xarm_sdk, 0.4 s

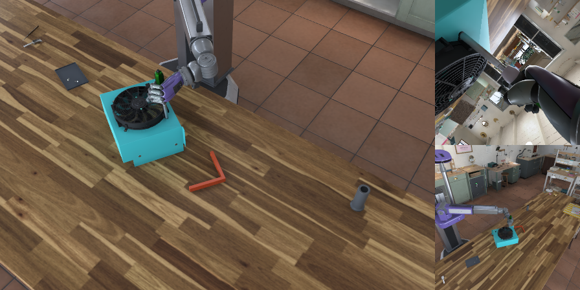R 732 445 261, 44 -89 -11, 89 45 -13, 0, tips 35 65 102, 19 32 74, 5 29 74, -9 26 68, -20 28 65. Base. Camera 1497 1298 1344, -52 -37 -77, -59 81 0
arm.set_servo_cartesian([731.8, 444.8, 260.8, -130.4, 80.3, 166.0])
arm.set_gripper_position(0)
arm.move_thumb(34.7, 65.2, 102.0)
arm.move_index(18.7, 32.2, 74.4)
arm.move_middle(5.5, 28.9, 73.6)
arm.move_ring(-8.6, 25.9, 68.3)
arm.move_little(-20.5, 28.1, 64.7)
base.move(0.0, 0.0, 0.0)

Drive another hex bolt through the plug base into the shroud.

arm.set_servo_cartesian([725.8, 443.4, 265.8, -128.2, 81.3, 167.8])
arm.move_thumb(32.8, 68.6, 99.7)
arm.move_index(19.1, 31.5, 72.6)
arm.move_ring(-8.7, 25.9, 68.1)
arm.move_little(-17.4, 28.4, 56.1)
base.move(0.0, -0.1, 0.0)
